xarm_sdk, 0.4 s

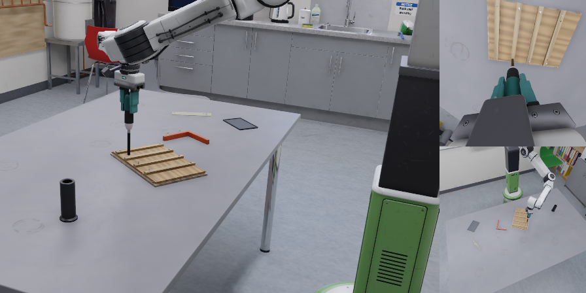R 808 -138 201, 0 -1 -100, -96 27 0, 31. Base. Camera -12 1332 682, 30 -89 -34, -94 -34 7
arm.set_servo_cartesian([808.5, -137.7, 201.0, -179.8, -0.4, -105.6])
arm.set_gripper_position(277)
base.move(0.0, 0.0, 0.0)

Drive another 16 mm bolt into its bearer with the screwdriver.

arm.set_servo_cartesian([807.7, -137.3, 196.6, -179.9, -0.2, -105.6])
arm.set_gripper_position(0)
